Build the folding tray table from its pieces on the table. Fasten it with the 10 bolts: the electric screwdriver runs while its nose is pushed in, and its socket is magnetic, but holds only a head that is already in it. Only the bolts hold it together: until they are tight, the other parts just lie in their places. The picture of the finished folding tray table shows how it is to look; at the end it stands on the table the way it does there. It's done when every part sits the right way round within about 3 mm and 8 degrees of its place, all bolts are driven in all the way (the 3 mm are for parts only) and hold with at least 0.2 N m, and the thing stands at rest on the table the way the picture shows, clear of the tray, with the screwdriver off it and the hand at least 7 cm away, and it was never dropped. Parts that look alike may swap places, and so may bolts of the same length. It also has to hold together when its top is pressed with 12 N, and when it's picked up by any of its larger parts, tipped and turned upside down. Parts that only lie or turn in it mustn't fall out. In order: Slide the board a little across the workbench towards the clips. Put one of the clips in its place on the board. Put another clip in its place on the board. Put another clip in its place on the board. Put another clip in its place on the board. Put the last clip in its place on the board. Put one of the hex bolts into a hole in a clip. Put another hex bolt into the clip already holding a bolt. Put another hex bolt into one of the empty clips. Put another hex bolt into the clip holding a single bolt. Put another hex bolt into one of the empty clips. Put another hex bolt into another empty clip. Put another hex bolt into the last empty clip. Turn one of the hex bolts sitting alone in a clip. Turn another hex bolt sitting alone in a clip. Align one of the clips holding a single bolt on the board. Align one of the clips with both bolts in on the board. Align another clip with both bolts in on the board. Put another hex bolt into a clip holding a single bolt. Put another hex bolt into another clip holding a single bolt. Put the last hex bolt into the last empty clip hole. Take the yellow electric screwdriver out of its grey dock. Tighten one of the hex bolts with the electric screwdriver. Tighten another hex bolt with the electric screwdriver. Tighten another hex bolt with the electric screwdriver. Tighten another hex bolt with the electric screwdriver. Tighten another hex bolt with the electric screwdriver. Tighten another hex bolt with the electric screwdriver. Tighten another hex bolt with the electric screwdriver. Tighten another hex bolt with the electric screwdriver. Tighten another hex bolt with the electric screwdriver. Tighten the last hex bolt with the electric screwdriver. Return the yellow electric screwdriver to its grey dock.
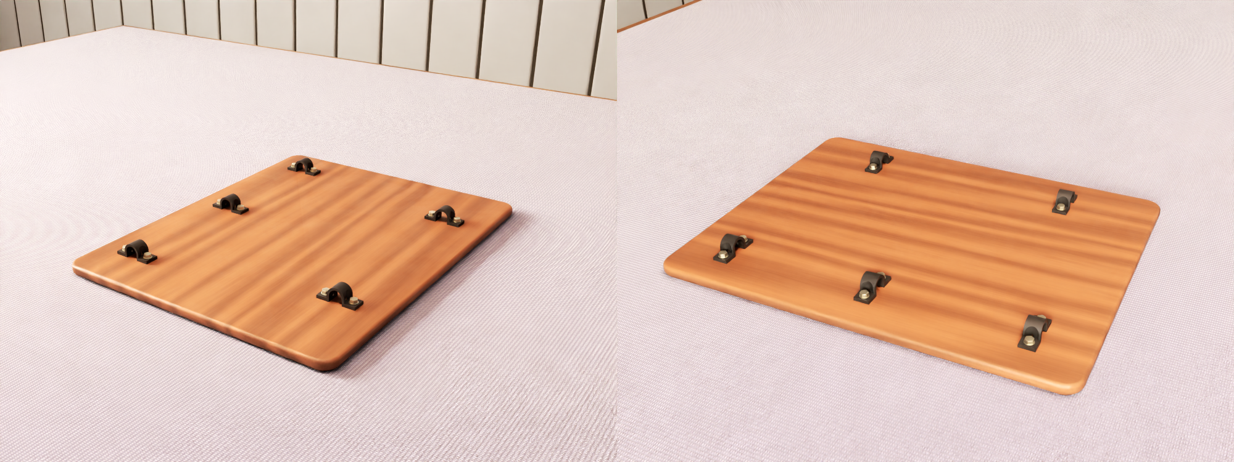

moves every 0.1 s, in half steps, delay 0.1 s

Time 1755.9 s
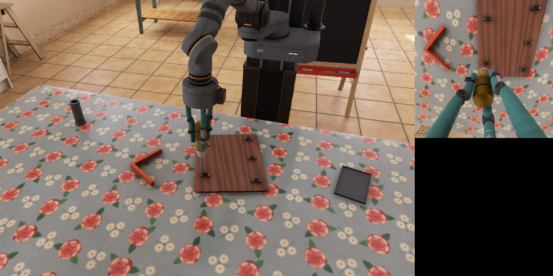C537 R494652447499600499573502568036e516550495

hold
hold
R501508498
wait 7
Re506496494
hold
hold
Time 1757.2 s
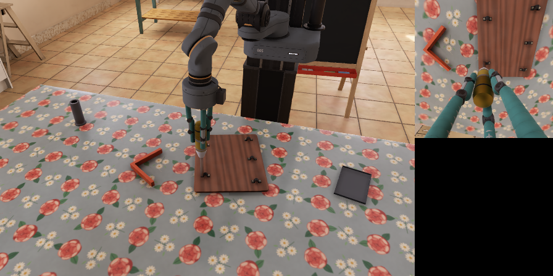C537 R494652447499600498573502568036e517550494

hold
hold
hold
hold
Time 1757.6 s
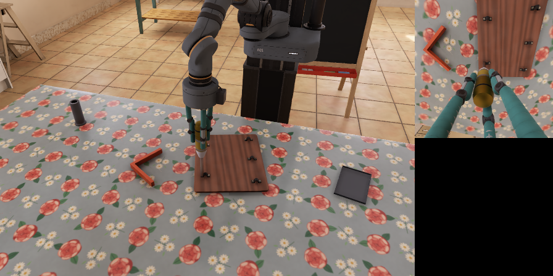C537 R494652447499600499573502568036e517550494

hold
hold
hold
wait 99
R499506502498500499500
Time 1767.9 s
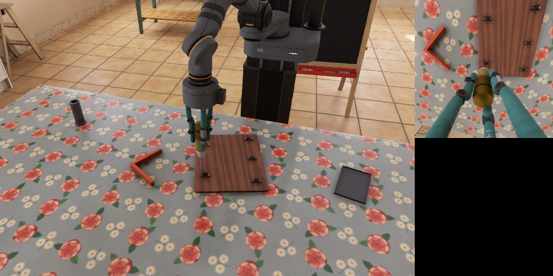C537 R494652447499600498573502568036e517550494

R496502507493500496500
R491498514489500494500
R488500519486500491500
R487504521484500491500
